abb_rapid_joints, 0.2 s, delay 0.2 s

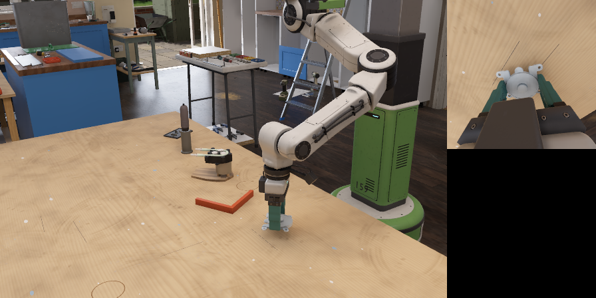R joints -89 72 111 82 -74 -67 46, 669 325 44, 0 1 -100, -71 -70 -1, 66. Torso joints 487. Base. Camera 1287 1175 645, -45 -82 -36, -87 49 -4
MoveAbsJ [-89.5,72.3,111.1,82.5,-73.7,-67.5,45.7], vmax, fine, tool0;
g_MoveTo 66.3;
Set_torso [487.4];
Set_base [0.0,0.0,0.0];

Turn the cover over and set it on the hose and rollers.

MoveAbsJ [-89.7,76.3,109.7,99.7,-72.5,-73.5,30.3], vmax, fine, tool0;
g_MoveTo 56.4;
Set_torso [489.0];
Set_base [0.0,-0.1,0.0];
